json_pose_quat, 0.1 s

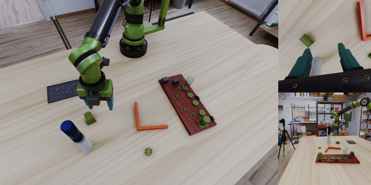R 353 -341 132, 0 1 -100, 55 84 1, 60. Camera 622 -380 588, -45 34 -83, 52 85 7
{"arm": {"position": [0.353, -0.341, 0.132], "rotation": [0.003, -0.285, -0.958, -0.004], "gripper": 0.060}}

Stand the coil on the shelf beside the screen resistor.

{"arm": {"position": [0.333, -0.366, 0.121], "rotation": [0.004, -0.348, -0.937, 0.001]}}
